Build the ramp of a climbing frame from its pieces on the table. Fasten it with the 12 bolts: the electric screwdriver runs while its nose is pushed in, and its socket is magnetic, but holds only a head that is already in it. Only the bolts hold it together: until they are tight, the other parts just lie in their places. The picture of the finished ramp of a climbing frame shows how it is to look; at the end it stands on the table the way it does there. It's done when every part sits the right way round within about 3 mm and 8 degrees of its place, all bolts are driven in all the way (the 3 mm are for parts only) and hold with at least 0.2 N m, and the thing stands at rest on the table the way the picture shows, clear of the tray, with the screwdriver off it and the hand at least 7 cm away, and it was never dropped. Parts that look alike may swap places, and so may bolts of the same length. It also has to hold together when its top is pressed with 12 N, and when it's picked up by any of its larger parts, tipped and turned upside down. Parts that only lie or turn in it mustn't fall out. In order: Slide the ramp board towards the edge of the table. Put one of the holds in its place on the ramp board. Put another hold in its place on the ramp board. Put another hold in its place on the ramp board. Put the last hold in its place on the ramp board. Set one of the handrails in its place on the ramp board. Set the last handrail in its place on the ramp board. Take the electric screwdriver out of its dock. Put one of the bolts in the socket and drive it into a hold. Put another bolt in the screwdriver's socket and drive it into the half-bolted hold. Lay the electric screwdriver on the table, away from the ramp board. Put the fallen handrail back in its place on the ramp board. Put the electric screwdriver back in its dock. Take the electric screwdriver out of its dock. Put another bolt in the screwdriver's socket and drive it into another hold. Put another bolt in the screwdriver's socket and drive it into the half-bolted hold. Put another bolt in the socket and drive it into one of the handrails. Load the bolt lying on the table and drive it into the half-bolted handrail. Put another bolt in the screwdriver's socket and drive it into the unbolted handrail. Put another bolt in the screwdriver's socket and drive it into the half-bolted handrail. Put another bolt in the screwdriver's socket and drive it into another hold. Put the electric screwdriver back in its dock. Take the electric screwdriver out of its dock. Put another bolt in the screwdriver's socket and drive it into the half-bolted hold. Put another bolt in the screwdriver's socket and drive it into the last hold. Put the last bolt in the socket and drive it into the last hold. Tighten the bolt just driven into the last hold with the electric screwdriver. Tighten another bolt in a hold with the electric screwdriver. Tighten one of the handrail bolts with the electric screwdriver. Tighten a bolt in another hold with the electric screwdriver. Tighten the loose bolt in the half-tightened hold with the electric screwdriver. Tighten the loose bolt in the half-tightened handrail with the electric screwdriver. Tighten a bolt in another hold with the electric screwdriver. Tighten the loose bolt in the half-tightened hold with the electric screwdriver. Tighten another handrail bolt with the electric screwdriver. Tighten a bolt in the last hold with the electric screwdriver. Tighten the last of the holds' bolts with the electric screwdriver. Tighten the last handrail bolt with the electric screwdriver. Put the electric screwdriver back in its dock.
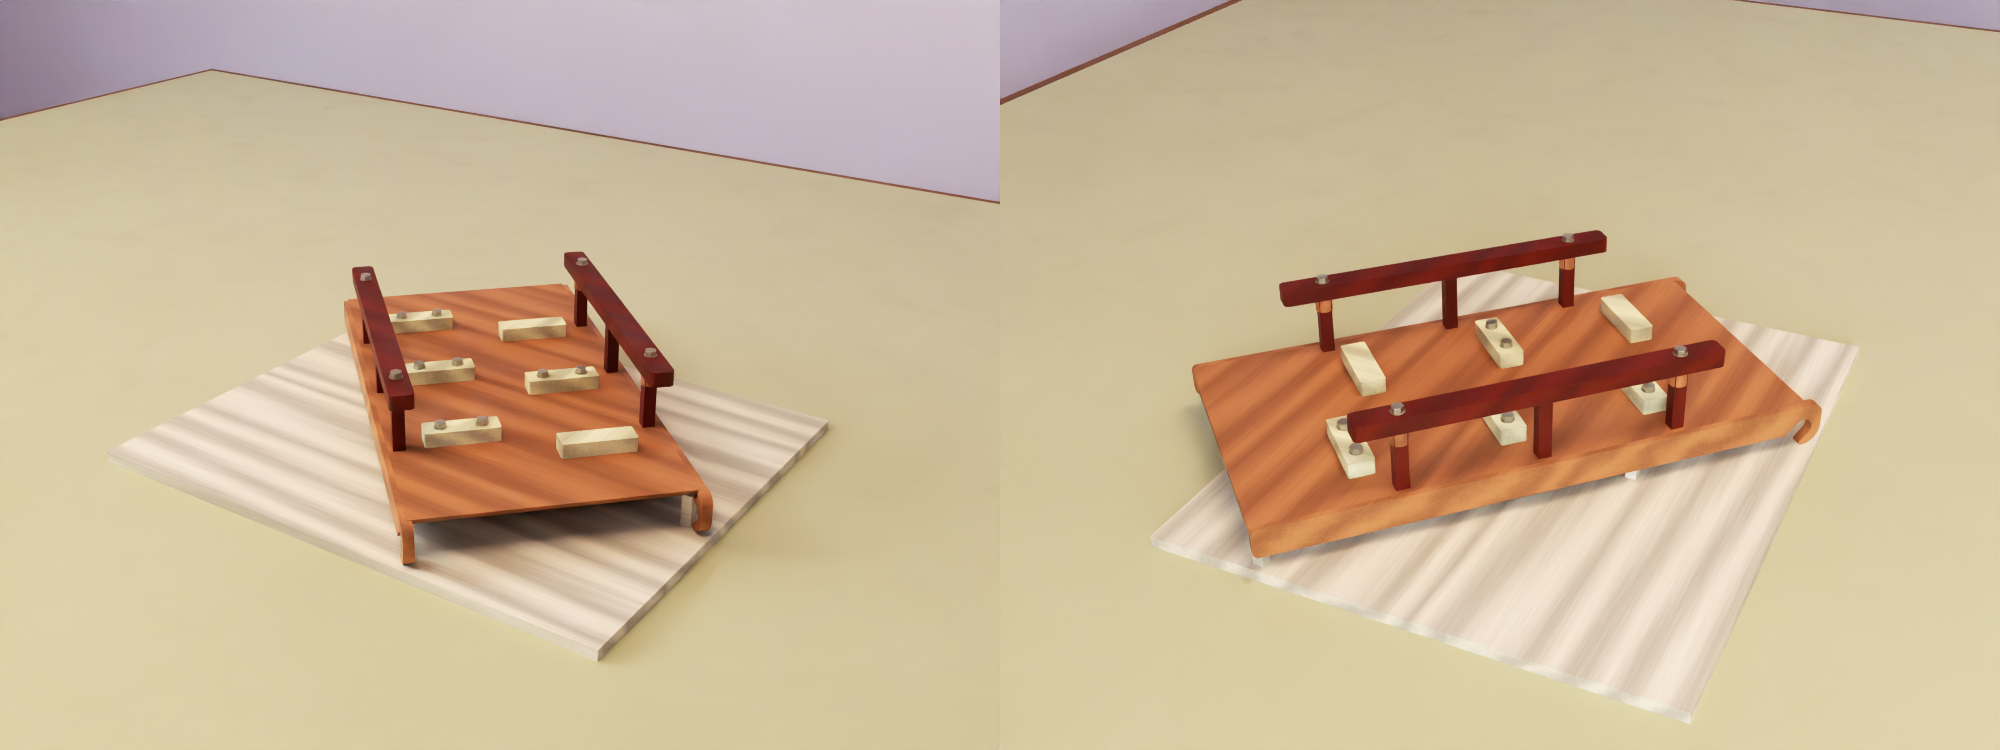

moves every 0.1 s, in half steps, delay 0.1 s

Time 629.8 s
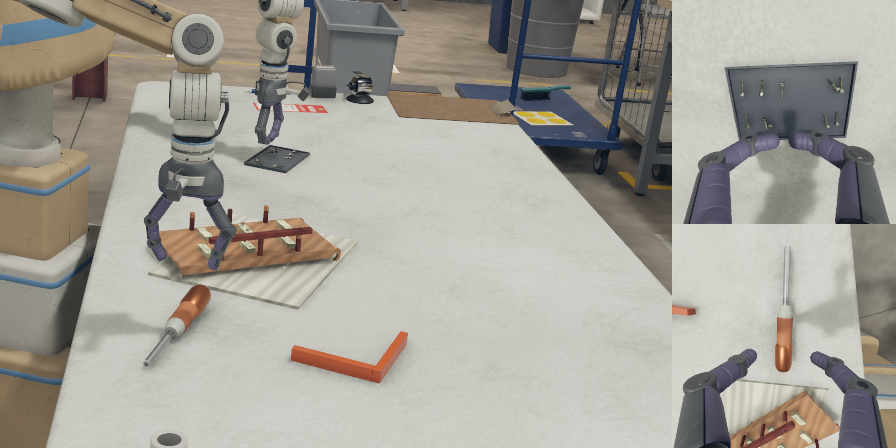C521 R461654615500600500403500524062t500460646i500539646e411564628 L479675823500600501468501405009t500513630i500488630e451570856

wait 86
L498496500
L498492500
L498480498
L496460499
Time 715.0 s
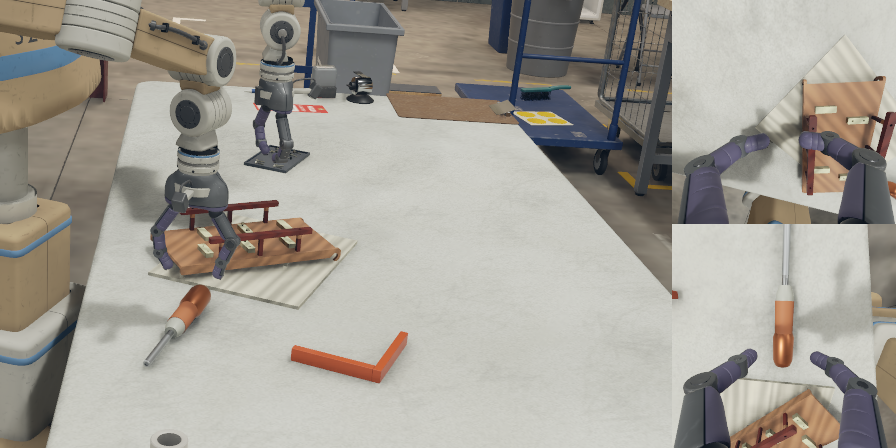C521 R462660622500600500403500524061t500461646i500539646e433566585 L485650720500600501546501411030t500523630i500477631e468557765

R496544501t500510499i500486498
R496550501t500496501i500507502
R496548501
R498538500
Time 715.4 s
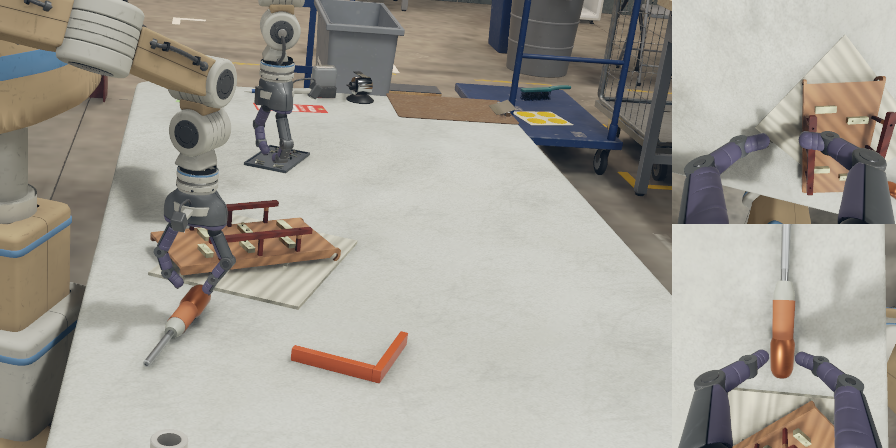C521 R462668622499600500403499524029t500474644i500520644e433572587 L485650720500600501546501411030t500523630i500477631e468557765

R498528500
R498516498
R498508498
hold
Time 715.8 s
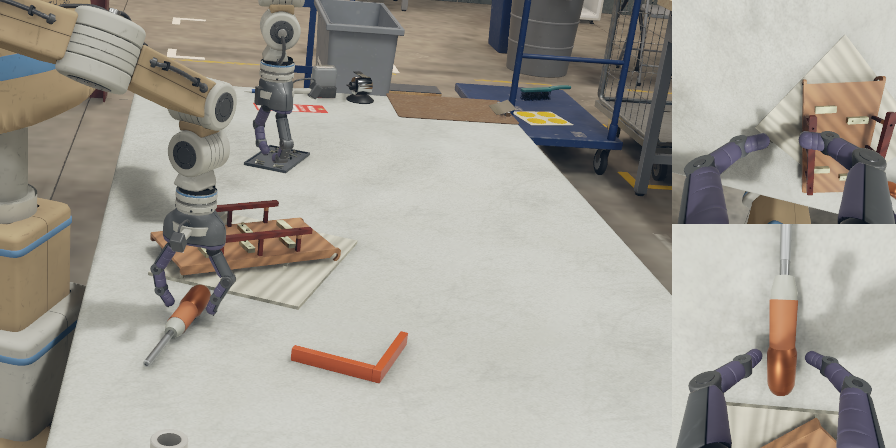C521 R462676623499600500403499524050t500466646i500533647e433576588 L485650720500600501546501411030t500523630i500477631e468557765

hold
Rt500502500i500498500
Rt500504500i500495500
Rt500504500
Rt500502500i500496499
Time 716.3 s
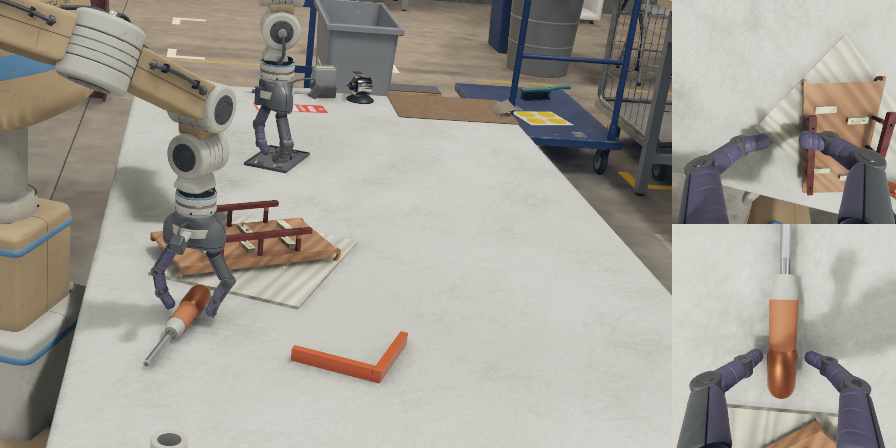C521 R462676623500600500403500524047t500468646i500531647e433577588 L485650720500600501546501411030t500523630i500477631e468557765

Rt500507499i500490498
Rt500512497i500483495
Ri500485496
Rt500509498i500488497
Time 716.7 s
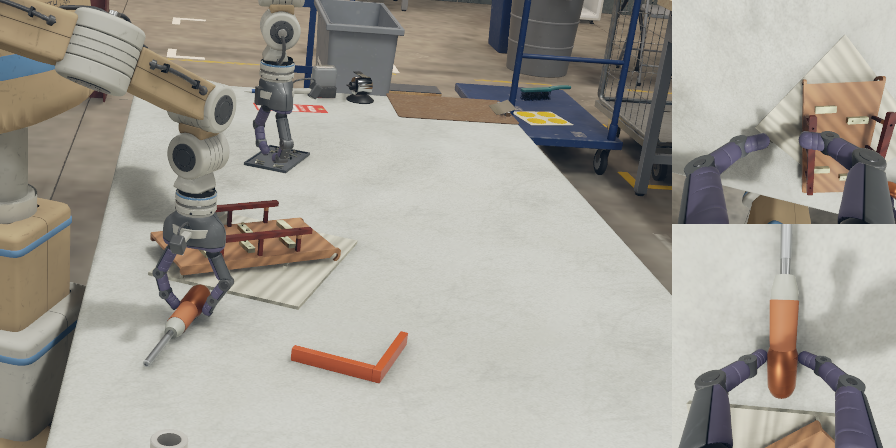C521 R462676623500600500403500524032t500474645i500522645e433577588 L485650720500600501546501411030t500523630i500477631e468557765

Rt500511497i500486496
Rt500513497i500484495
hold
hold
hold
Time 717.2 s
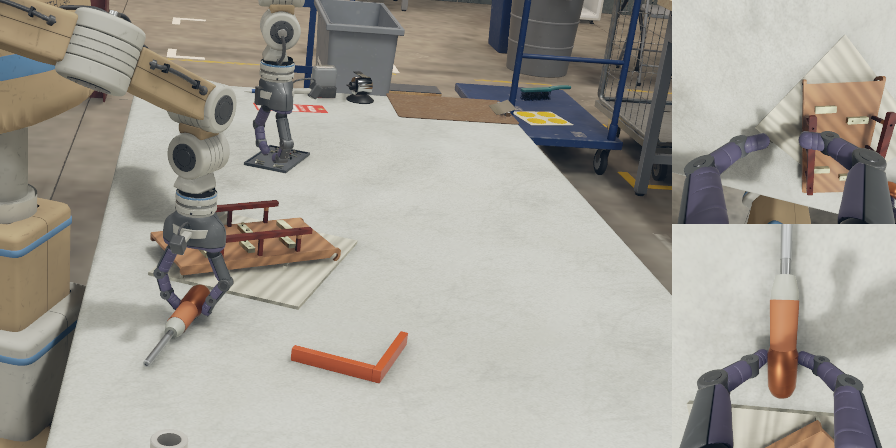C521 R462676623500600500403500524030t500475646i500522645e433577588 L485650720500600501546501411030t500523630i500477631e468557765

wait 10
R498504498
R497508496
R499492494502500500500
R499474492506500499500
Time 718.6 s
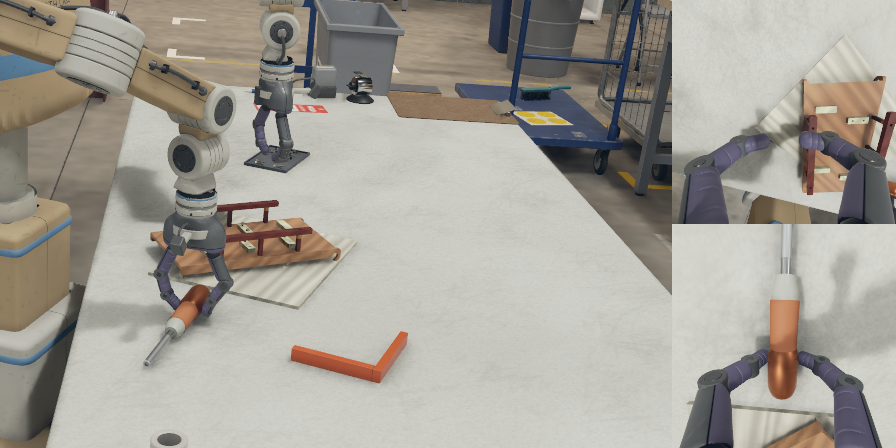C521 R462677622500600500403500524030t500475645i500522645e433577588 L485649720500600501546501411030t500523630i500477631e468557765

R498456488507500497500
R495446485507500497500i500483494
R493446485508500499500
R493450483508500499500
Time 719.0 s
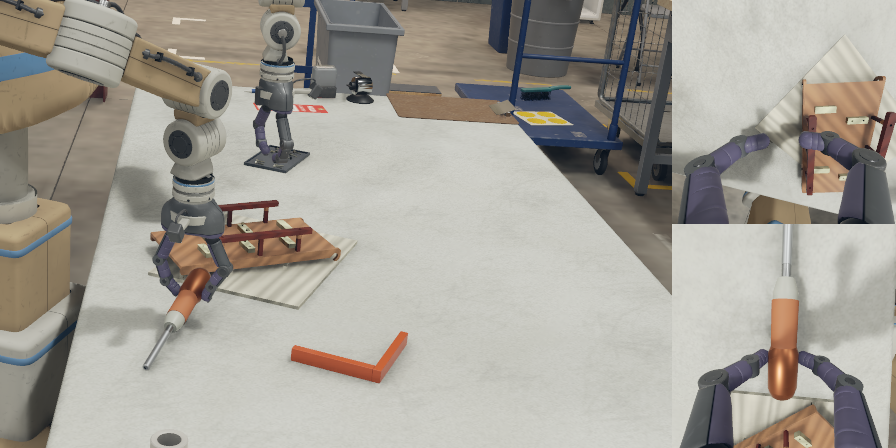C521 R462668620502600505403500524030t500476646i500522645e431572582 L485650720500600501546501411030t500523630i500477631e468557765

R492452481508500499500
R494452477508500499500
R493452473508500499500
R490454471508500499500
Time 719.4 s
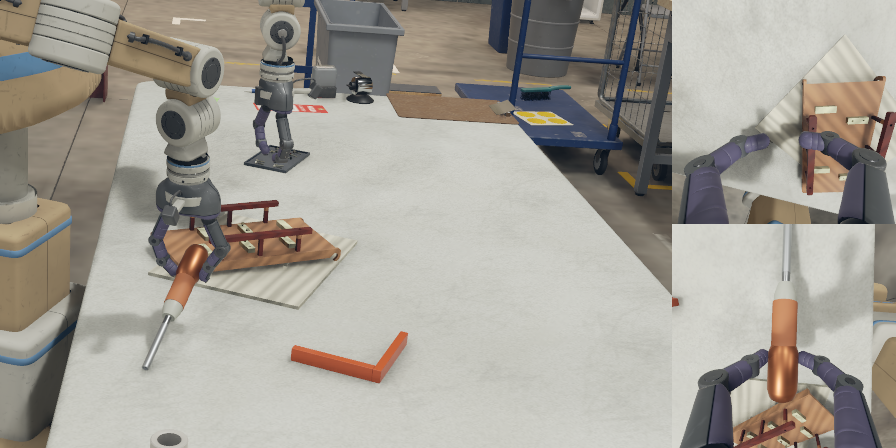C521 R461660617503599510403500524030t500476646i500522645e428567573 L485650720500600501546501411030t500523630i500477631e468557765

R490458469508500499500
R492460469508500500500
R492462467508500500500
R489462465508500499500
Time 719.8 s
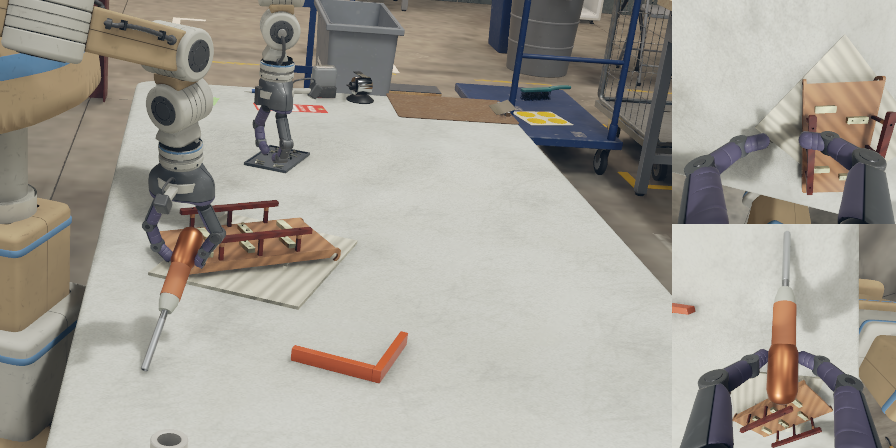C521 R460651610504599517403500524030t500476646i500522645e423563564 L485650720500600501546501411030t500523630i500477631e468557765

R487464464508500499500
R487466462506500499500
R488470459506500499500
R490472457508500499500
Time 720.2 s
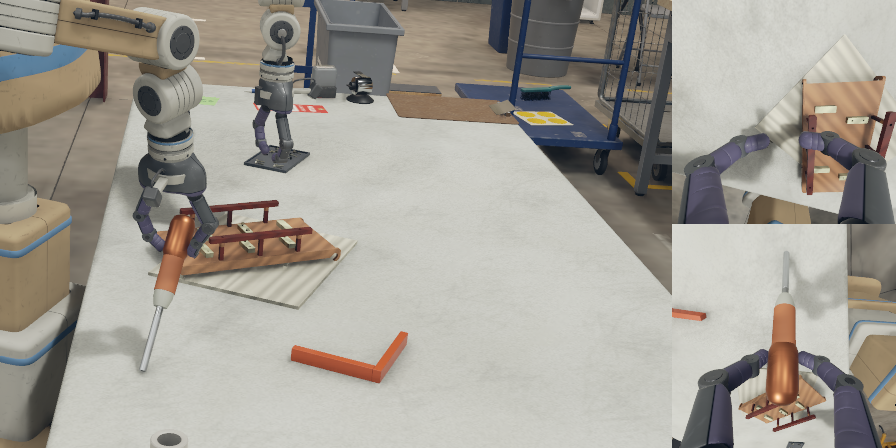C521 R458646604505598521403500524030t500476646i500522645e416559555 L485649719500600501546501411030t500523630i500477631e468557765

R488474458508500499500
R486474456508500499500
R486478456508500499500
R487482454508500499500
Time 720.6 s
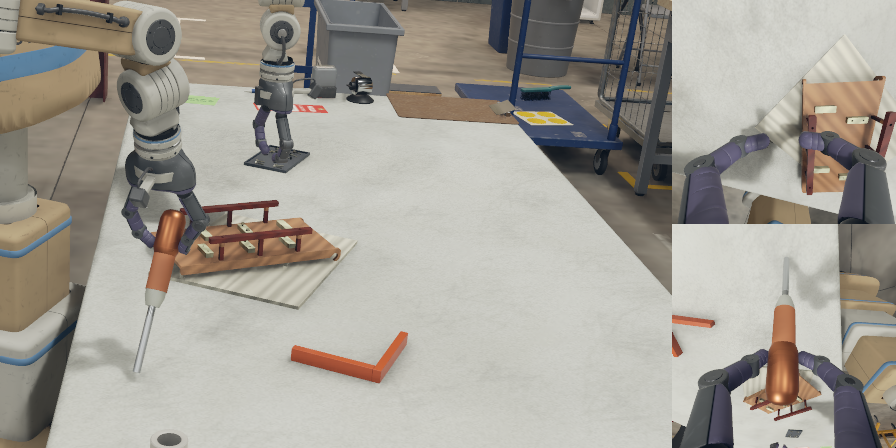C521 R455640594507596528403500524030t500476646i500522645e407558548 L485649719500600501546501411030t500523630i500477631e468557765

R487486454506500499500
R485488452506500499500
R485492452506500499500i500483495
R485494454508500499500
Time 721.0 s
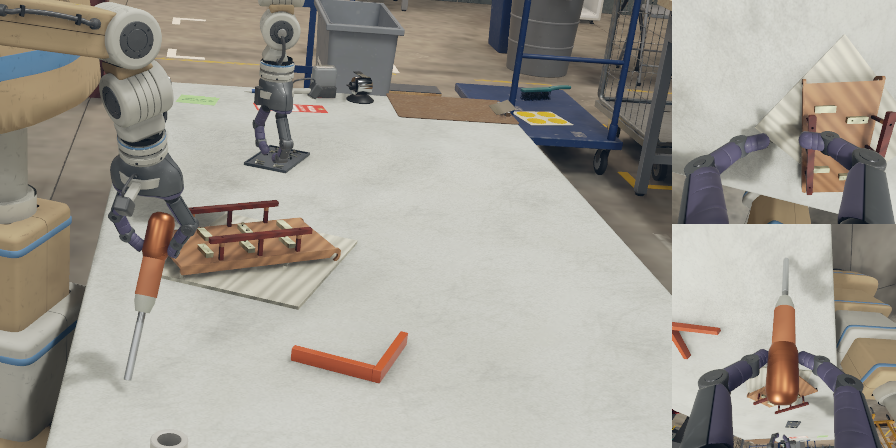C521 R453638586507595532403500524030t500476646i500522645e399558543 L485649719500600501546501411030t500523630i500477631e468557765

R490496471
R496496489i500482494
hold
hold
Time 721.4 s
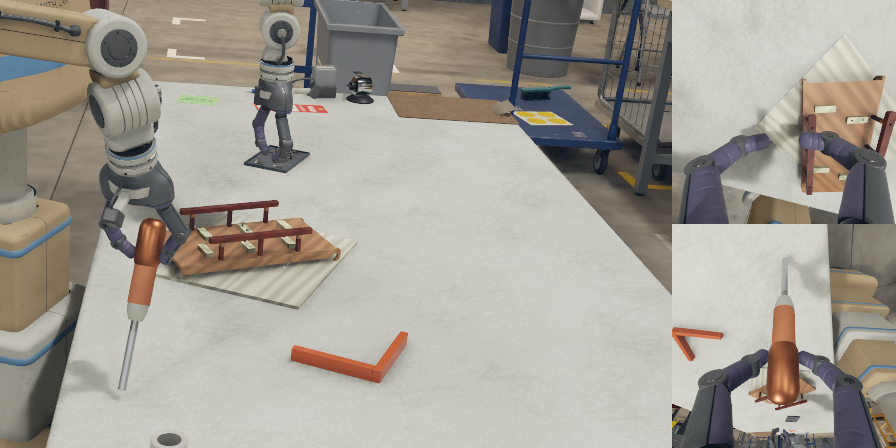C521 R452638579508593536403499524030t500476646i500522646e395559540 L484649719500600501546501411030t500523630i500477631e468557765

hold
hold
hold
Rt500514495i500479492
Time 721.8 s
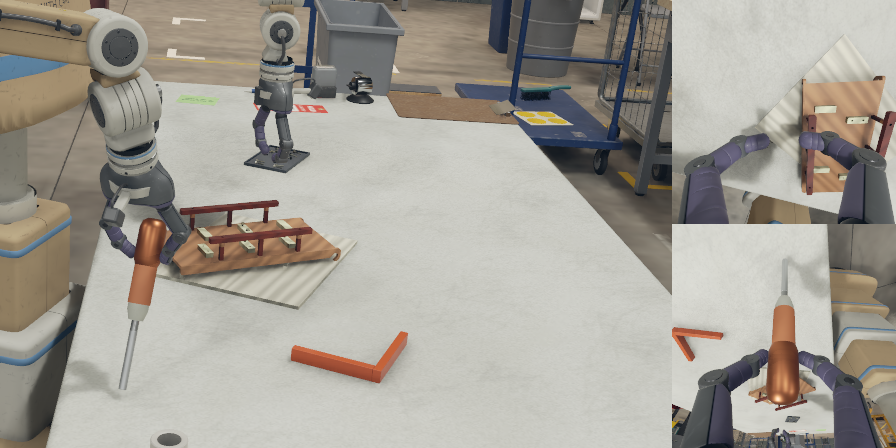C521 R452638579508593535403499524030t500476646i500522646e395559540 L485649719500600501546501411030t500523630i500477631e468557765

Rt500522491i500469485
Rt500523490i500467484
Rt500525490i500465483
hold
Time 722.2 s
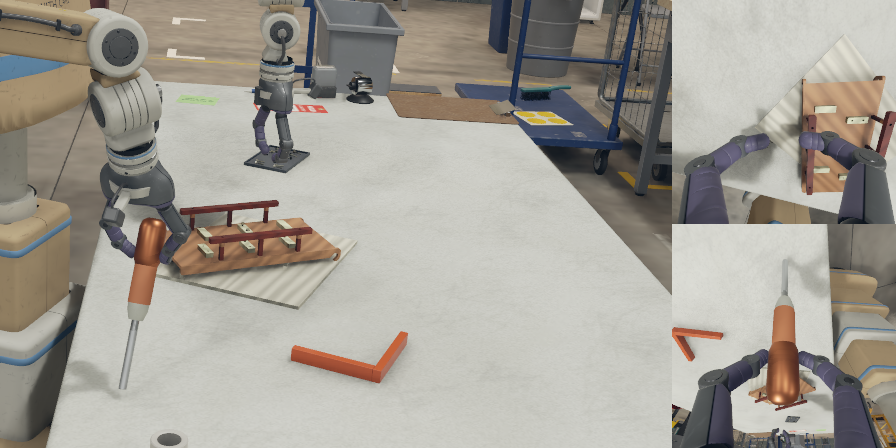C521 R452638579508593535403499524029t500476645i500522646e395559540 L485649719500600501546501411030t500523630i500477631e468557765

R496492503
R498486502t500524490
R498468500e500480502
R498452502
R496436503
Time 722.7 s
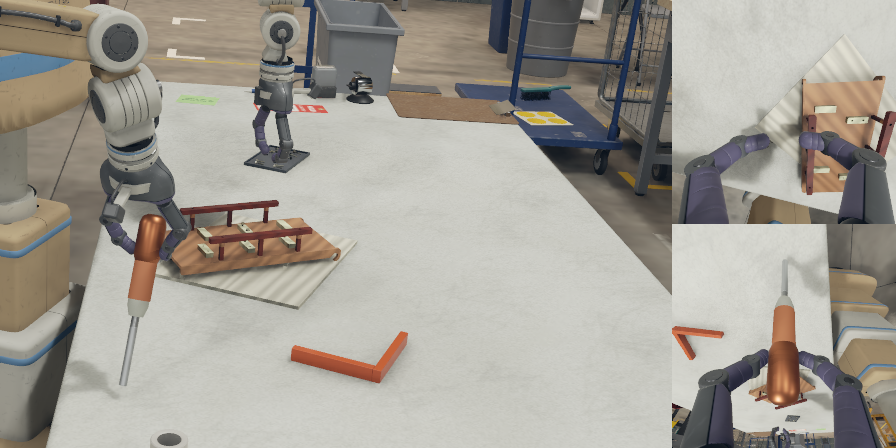C521 R452636579508593535403499524029t500477645i500522646e395557540 L485650719500600501546501411030t500523630i500477631e468557765

R499430504
R499428504
R501428504e504460511
R501432504e503452514
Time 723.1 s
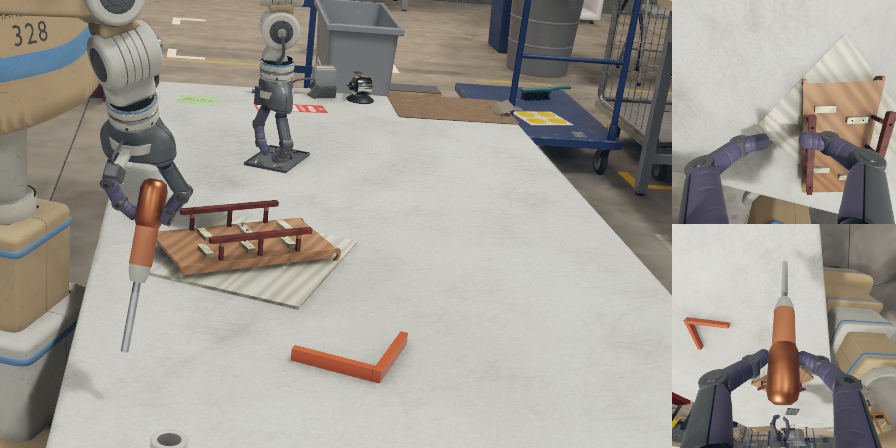C521 R452625579508593535403500524029t500477645i500522646e393551541 L485649719500600501546501411030t500523630i500477631e468557765

R500438502
R498456502e502466512
R498476502
hold
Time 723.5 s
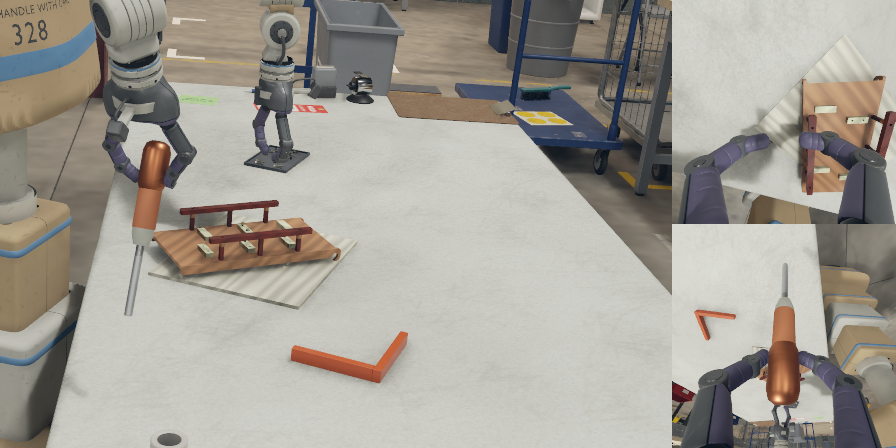C521 R452612580508593535403500524029t500477645i500522646e393543543 L485649719500600501546501411030t500523630i500477631e468557765

hold
hold
hold
hold
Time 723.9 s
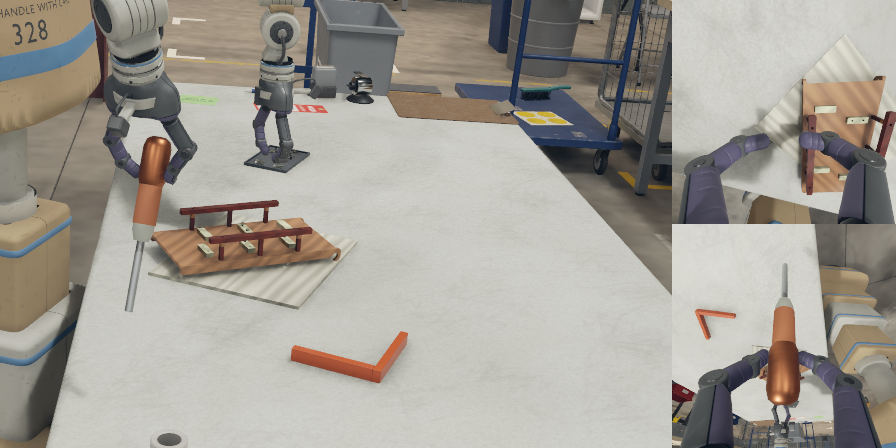C521 R452611580508593535403499524029t500477645i500522646e393542543 L485649719500600501546501411030t500523630i500477631e468557765

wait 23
Rt500523491
hold
hold
hold
hold
hold
hold
hold
hold
hold
hold
hold
hold
hold
hold
hold
hold
hold
hold
hold
hold
hold
Ri500465482
hold
hold
hold
hold
hold
hold
hold
hold
hold
hold
hold
hold
hold
hold
hold
hold
hold
hold
hold
hold
hold
R498496500500502498500
R502498498500510498500
R506502497498518498500
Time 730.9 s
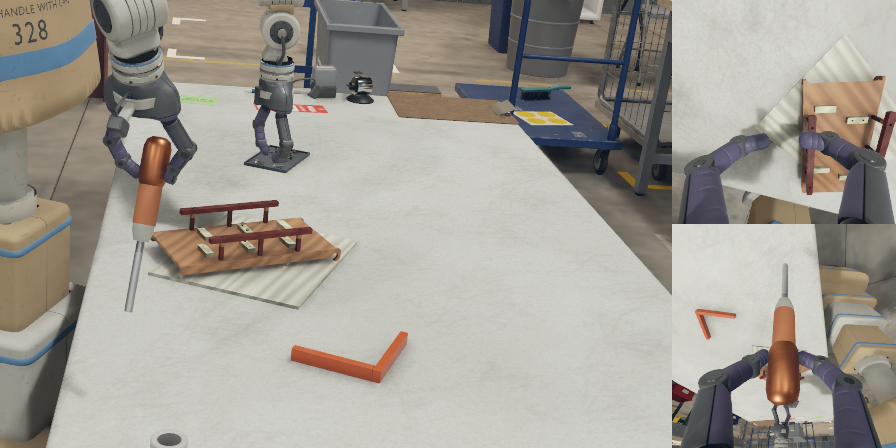C521 R452611580508593535403499524029t500476645i500522646e392542543 L485649719500600501546501411030t500523630i500477631e468557765

R507506497498522498500
R509506496497526496500e495504495
R511506496499528496500
R511506496499528496500
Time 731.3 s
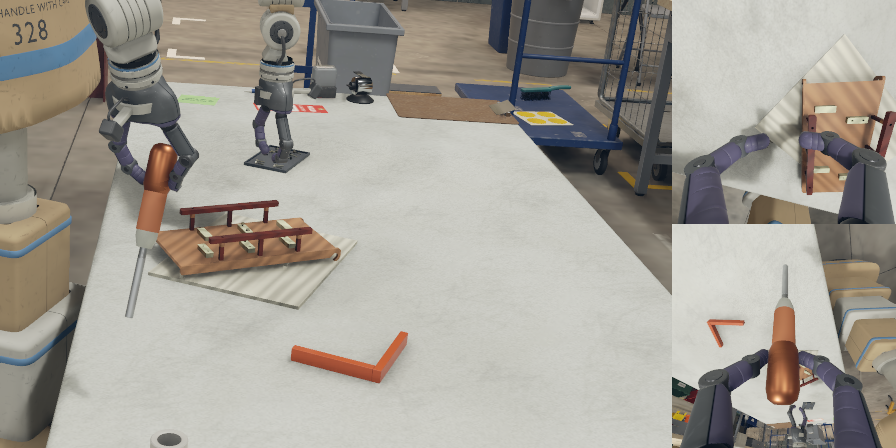C521 R454613579515594532408501538029t500476645i500522646e391544541 L485649719500600501546501411030t500523630i500477631e468557765

R509508494499528496500
R511506496499528494500
R511504496501528494500
R509506496501526496500
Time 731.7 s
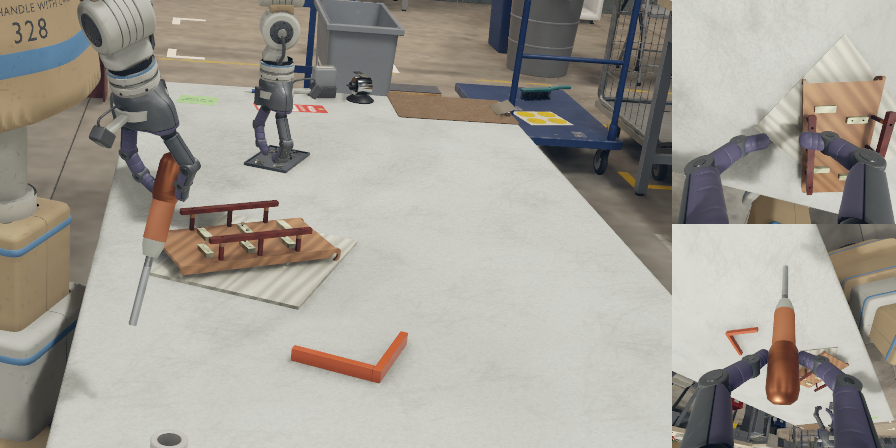C521 R457615577522593529416504554029t500476645i500522646e389546540 L485650719500600501546501411030t500523630i500477631e468557765

R509506496501526496500
R511508494503528493500
R511506494503528493500
R511506494503526493500
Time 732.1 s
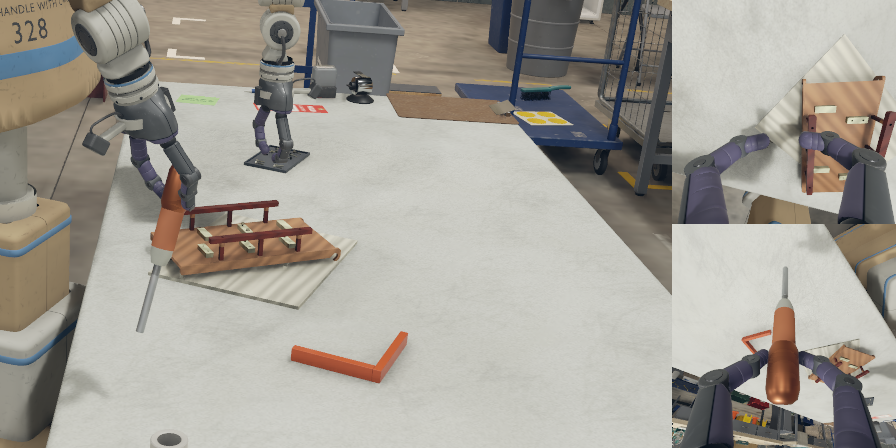C521 R460617576532592524430506571029t500476645i500522646e388548539 L485649719500600501546501411030t500523630i500477631e468557765

R511506496503526493500
R511508496505528493500
R511508496505528493500
R511506494505526493500
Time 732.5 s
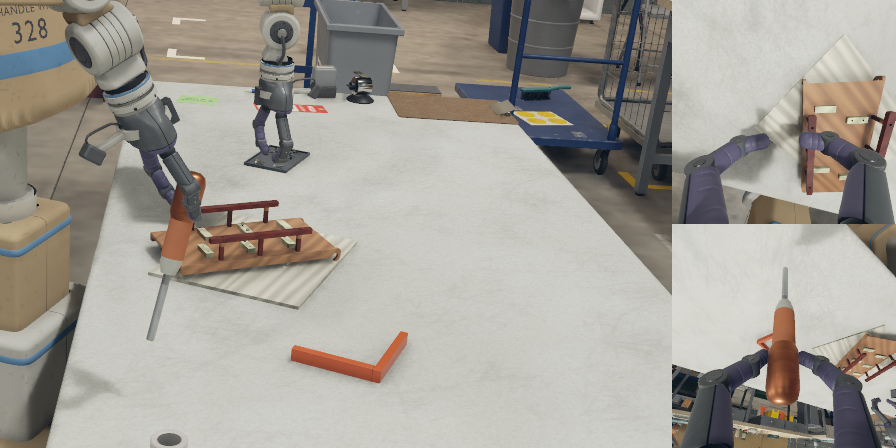C521 R463619575539590520443507582029t500476645i500522646e386551538 L485649719500600501546501411030t500523630i500477631e468557765

R511506494505526493500e500504500
R509506496507526493500
R509506496507526493500
R509506496507526493500
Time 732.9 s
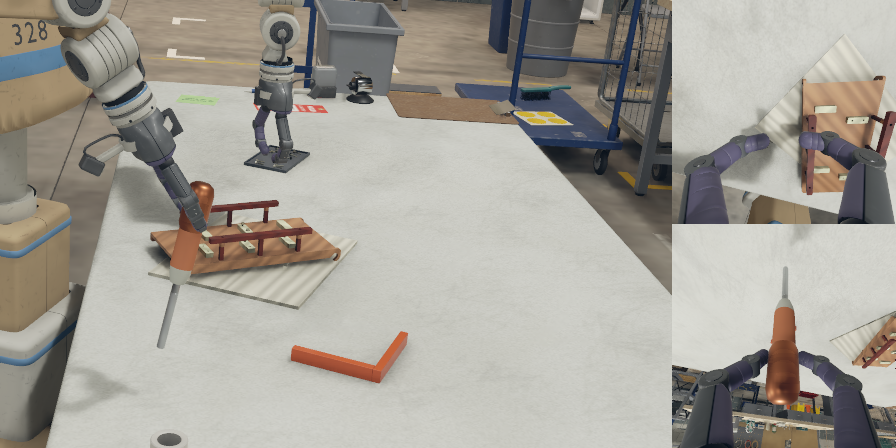C521 R466622573548587515462505592029t500476645i500522646e386553537 L484650719500600501546501411030t500523630i500477631e468557765

R509508496506526491500
R509508496508524490500
R509512496509522492500
R508516499507518493500
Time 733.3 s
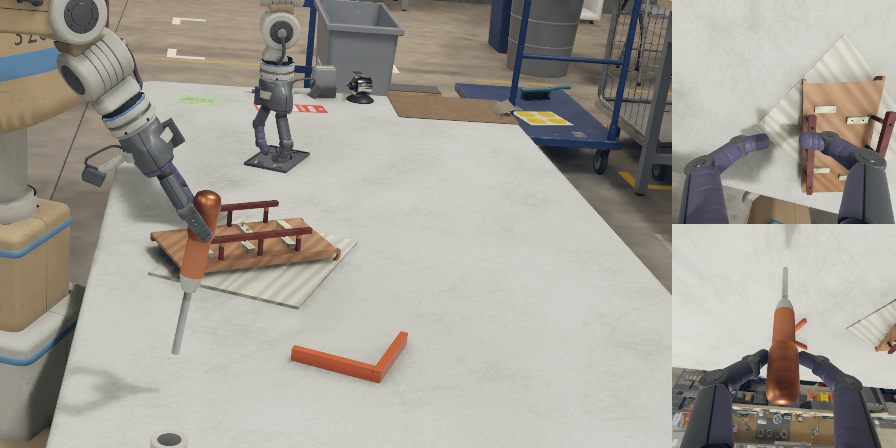C521 R469625571555583510480502598029t500476645i500522646e385555537 L485649719500600501546501411030t500523630i500477631e468557765

R504524499503512495500
R498534500502506498500
R496540503
R496538501
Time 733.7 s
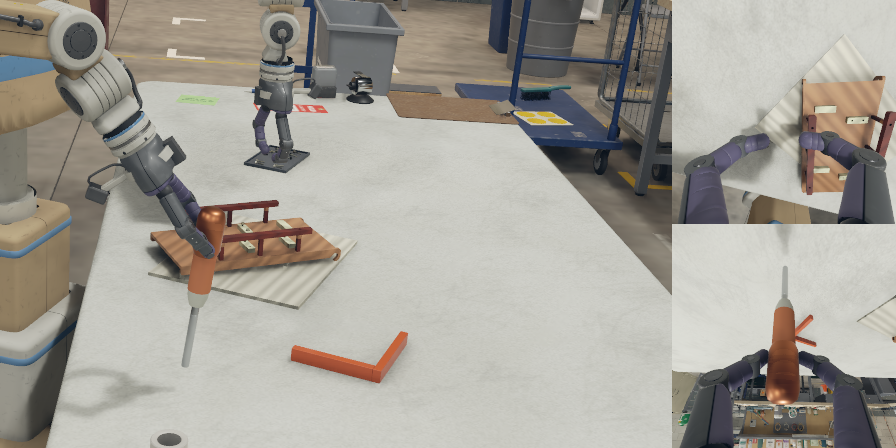C521 R471630571558581507489499599029t500476645i500522646e386559536 L485649719500600501546501411030t500523630i500477631e468557765

R498526500
R498518500
R499508504
hold
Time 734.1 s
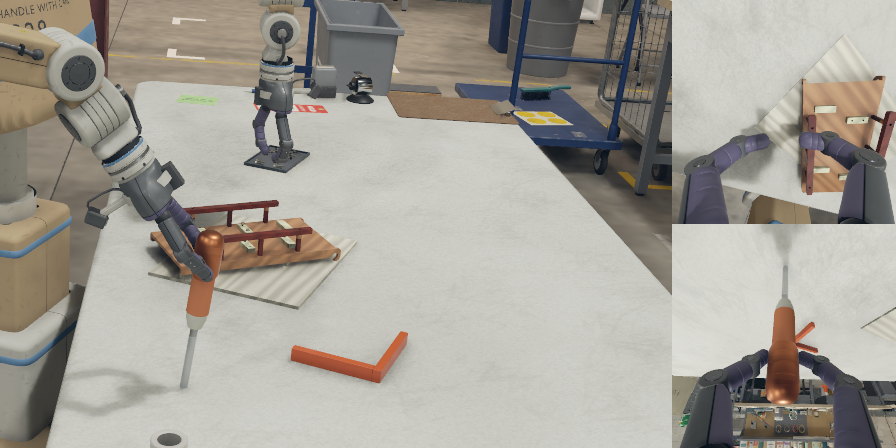C521 R471637571559581507489499599029t500476645i500522646e386563536 L485649719500600501546501411030t500523630i500477631e468557765

R496502503500500500500
hold
hold
hold
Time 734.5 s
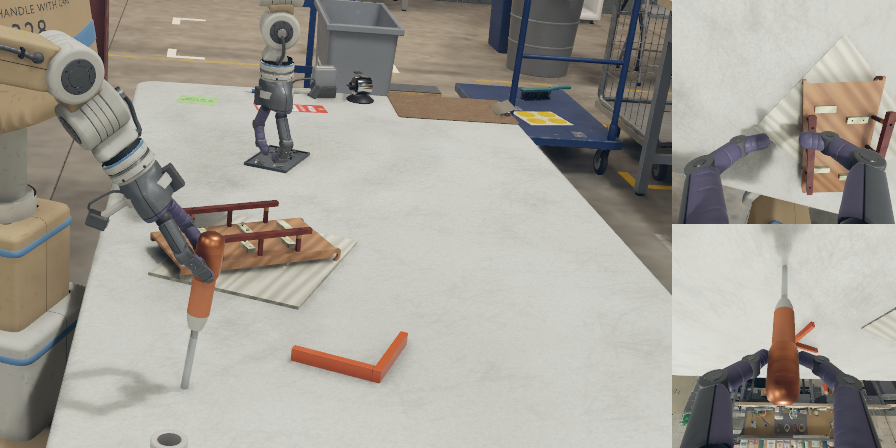C521 R471638571559580507489499599029t500476645i500522646e386563536 L485649719500600501546501411030t500523630i500477631e468557765

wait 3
Rt500522492i500467484
R494502501t500519494i500471487
R494504501t500517495i500473489
R492504501499500504500t500516495i500475490
R488504500498500511500t500515495i500477490
R486502501499500515500t500514496i500478491
R484500499499500515500
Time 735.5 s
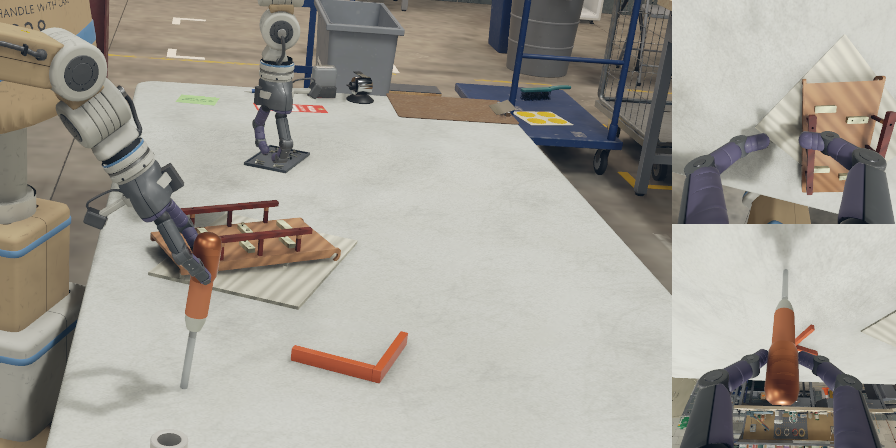C521 R470638571556582506489499599029t500476646i500521645e387563537 L485649719500600501546501411030t500523630i500477631e468557765

R485500499499500515500t500514496i500479492e520482508
R485500499499500515500i500481493
R485500499497500515500
R484502499497502515500i500482494
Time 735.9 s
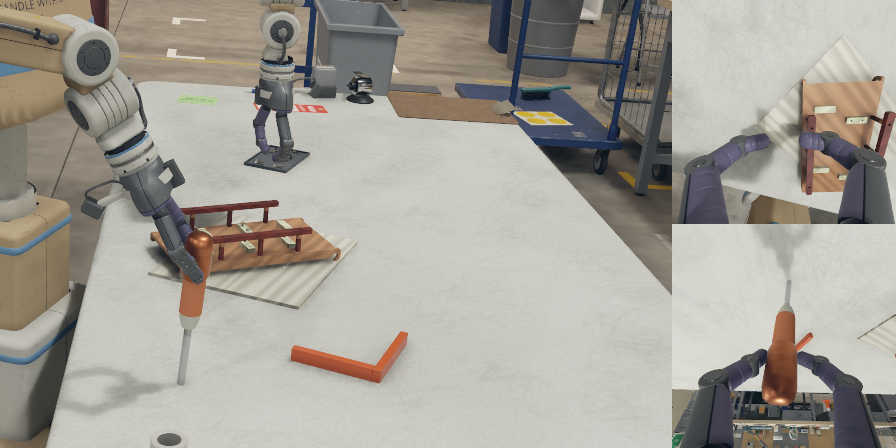C521 R467638571549587506489499599030t500475646i500521645e390559538 L485649719500600501546501411030t500523630i500477631e468556764

R484500499499502515500
R484500499499500515500t500514496
R484500499497500515500
R485500497497500515500
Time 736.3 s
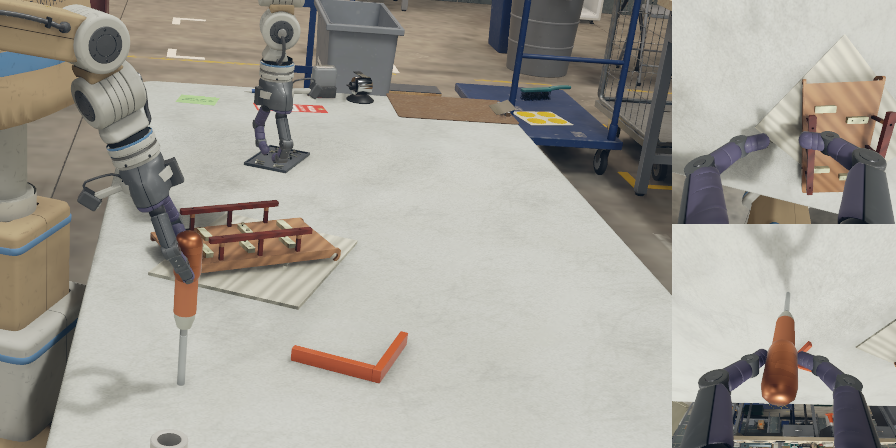C521 R465637571541591505490499599030t500475646i500521645e392557539 L485649719500600501546501411030t500523630i500477631e468556765

R487502498
hold
hold
hold
hold
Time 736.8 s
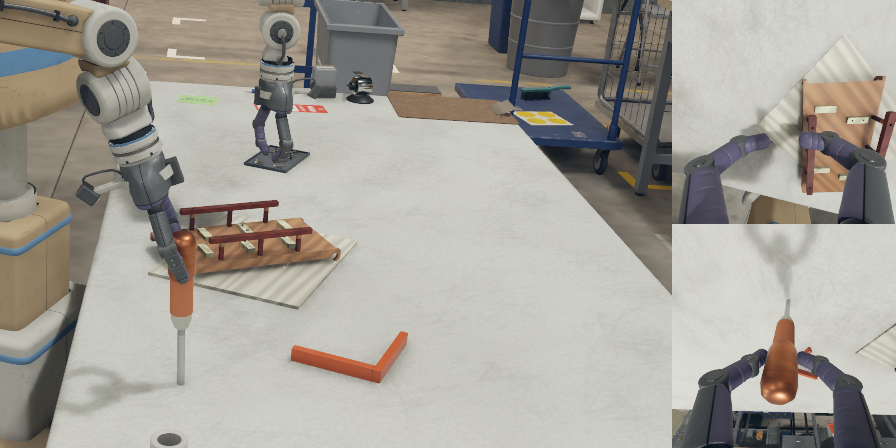C521 R464637570536593504490500599030t500475646i500521645e394556540 L485649719500600501546501411030t500523630i500477631e468556765

hold
Ri500483494
Rt500519493i500477491
Rt500526489i500468485
hold
Ri500467484
R496500499
R496498499
R496488499
R494470501
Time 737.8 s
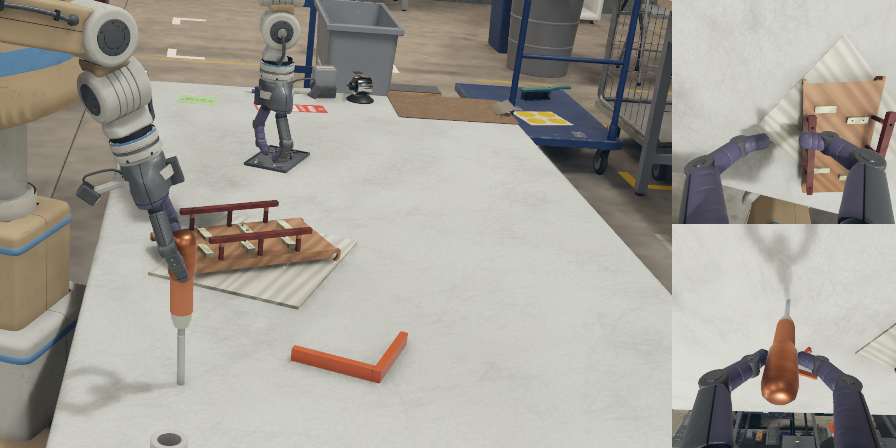C521 R464637570536593504490499599029t500476646i500521645e394556540 L485649719500600501546501411030t500523630i500477631e468556765

R496448503
R496432503
R498428500
R498428500
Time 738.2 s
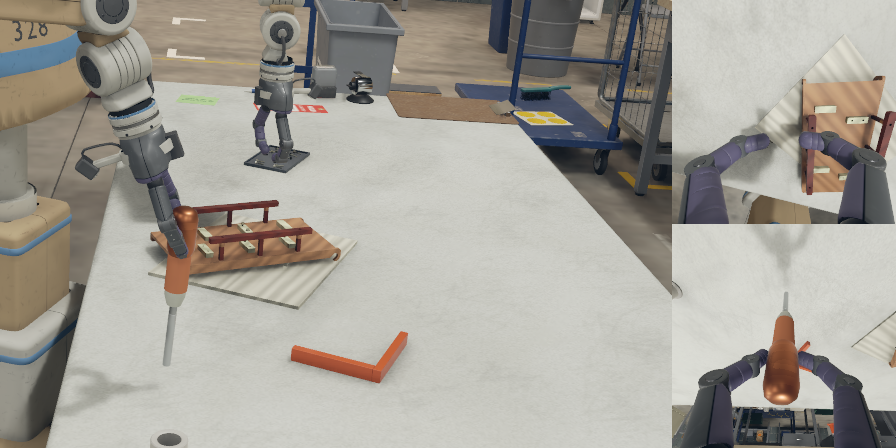C521 R463627570536593504490500600029t500476646i500521645e393552540 L485649719500600501546501411030t500523630i500477631e468556765

R498428500
R498434500e502462512
R498446500
R500462500e502470512
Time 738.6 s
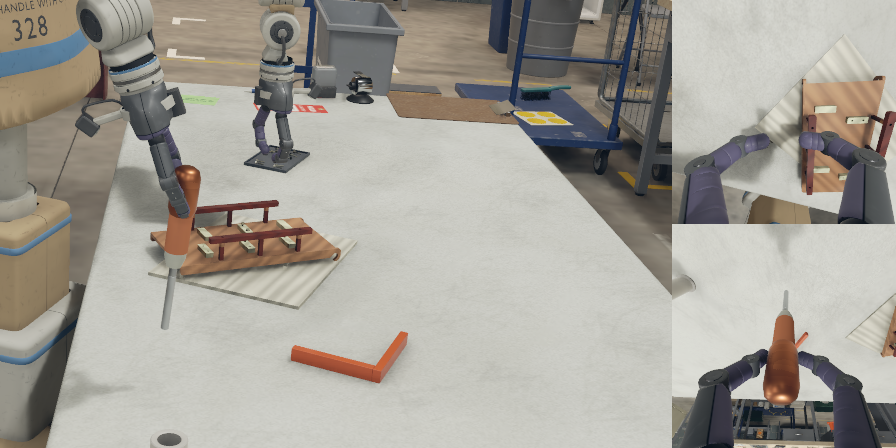C521 R463614570536593504490500599029t500476646i500521645e392545541 L485649719500600501546501411030t500523630i500477631e468556765

R498478502
hold
hold
hold
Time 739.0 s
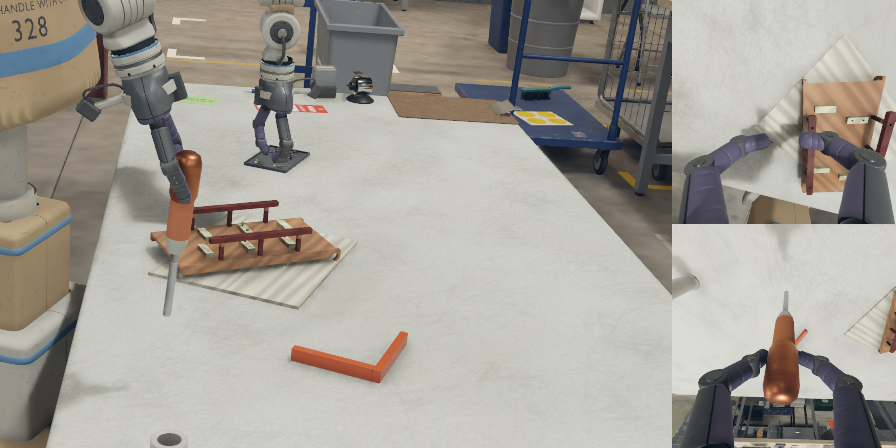C521 R463611570536593504490500600029t500476646i500521645e391541542 L485649719500600501546501411030t500523630i500477631e468556765

hold
hold
hold
hold
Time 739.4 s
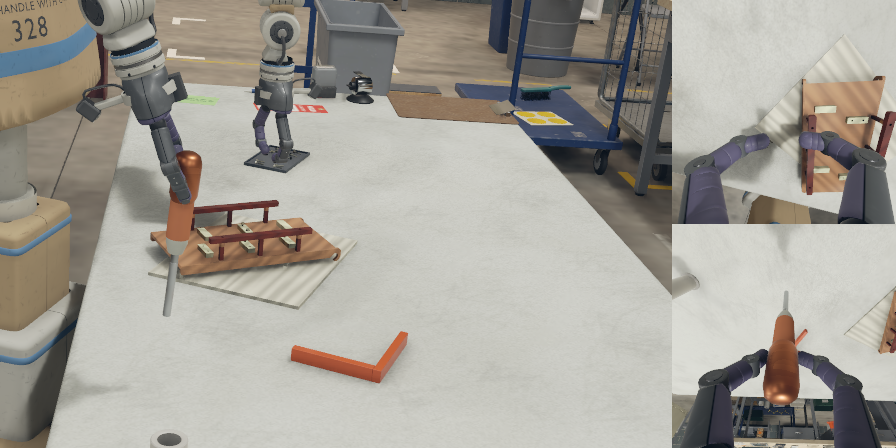C521 R463611570536593504490500599029t500476646i500521645e391542542 L485649719500600501546501411030t500523630i500477631e468556765

hold
hold
Ri500467484
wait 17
Ri500467485
hold
hold
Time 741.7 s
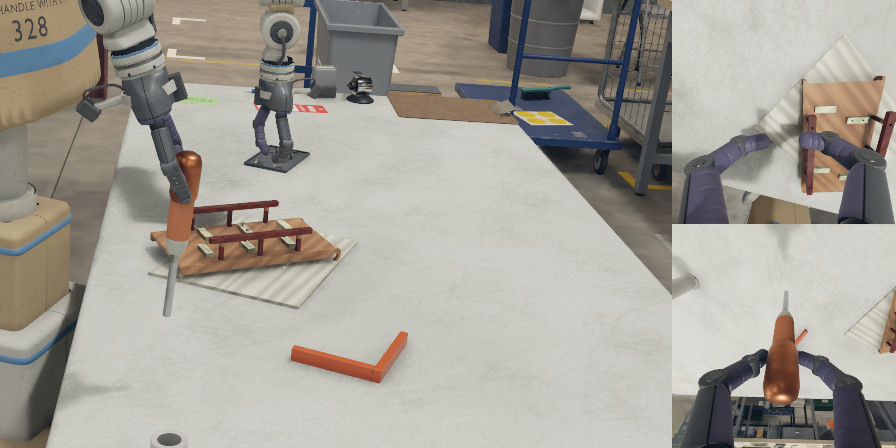C521 R463611570536593504490500599029t500476646i500521645e391542542 L485649719500600501546501411030t500523630i500477631e468556765

Ri500466484
hold
hold
hold
hold
hold
hold
hold
hold
hold
hold
hold
hold
Ri500465483
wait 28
R496494501
R494490503
R491478504499500496500
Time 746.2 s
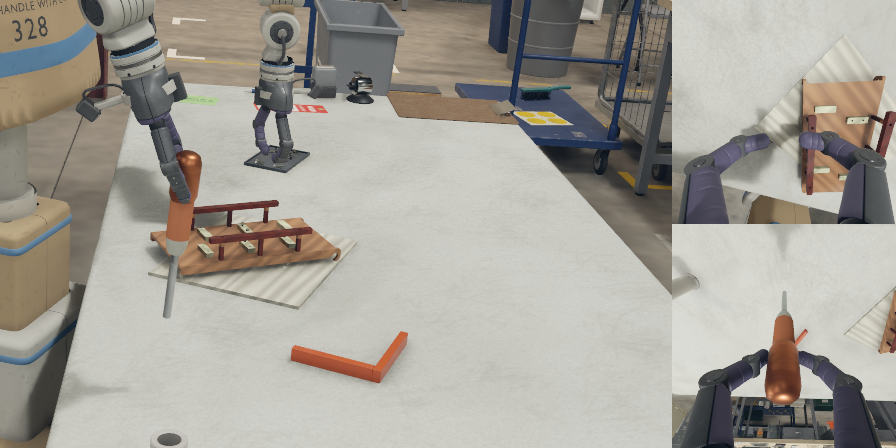C521 R463611570536593504490500599029t500476645i500522646e391542542 L485649719500600501546501411030t500523630i500477631e468556765

R487464505499500492500
R484458503498500490500e475482497
R484460503498500490500e473476499
R489470504499500492500
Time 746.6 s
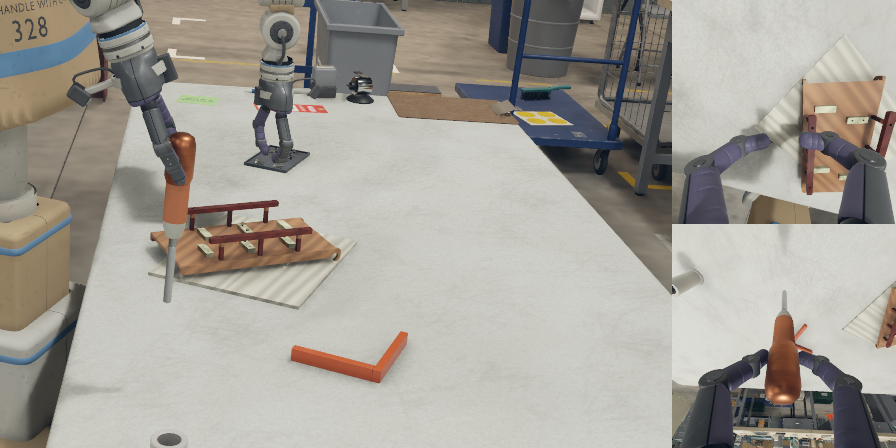C521 R461606570540592503490501599029t500476645i500522646e387540541 L485649719500600501546501411030t500523630i500477631e468556765

R493482503
R496492503
R498494502
hold
